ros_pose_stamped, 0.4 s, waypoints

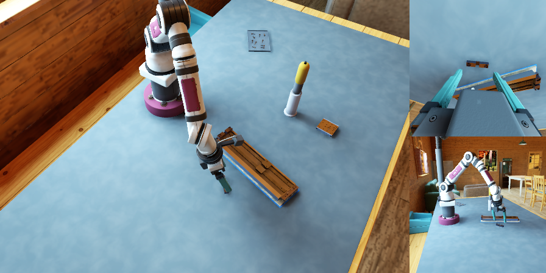R 371 -193 52, 22 22 -95, -68 73 1, 75. Camera 606 -670 946, -33 51 -80, 84 55 0
pose: {position: {x: 0.3705, y: -0.1931, z: 0.0520}, orientation: {x: -0.362, y: 0.919, z: 0.060, w: 0.146}}
gripper: {position: 0.0748}

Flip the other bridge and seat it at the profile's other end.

pose: {position: {x: 0.3741, y: -0.1927, z: 0.0431}, orientation: {x: -0.364, y: 0.932, z: 0.005, w: 0.005}}
